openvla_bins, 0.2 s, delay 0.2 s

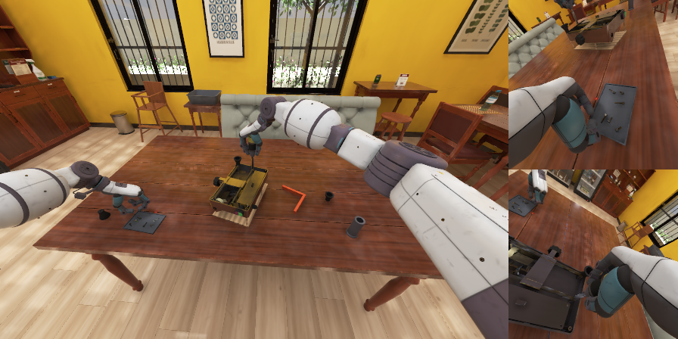R -12 -90 838, 10 75 65, -86 -26 43, 23, tips 21 31 152, 33 74 154, 9 73 154. L -543 192 782, 1 88 47, -84 27 -48, 2, tips 24 -42 133, 27 -75 136, 9 -54 93. Base. Head 0 38. Camera 663, 0 -79 -62

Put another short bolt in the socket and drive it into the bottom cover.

128 128 128 128 128 128 16 128 128 128 128 128 128 128 128 128 128 128 128 128 128 128 4 128 128 128 128 128 128 128 128 128 128 128 128 128 128
